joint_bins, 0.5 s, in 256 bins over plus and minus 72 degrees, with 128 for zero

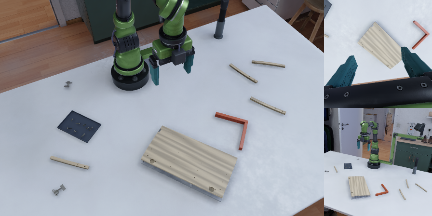R joints -1 5 1 79 -40 117 -37, 360 13 361, 0 0 -100, 0 100 0, 94. Camera 854 -260 967, -53 26 -81, 45 90 0

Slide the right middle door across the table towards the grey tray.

127 132 129 125 130 124 128 255
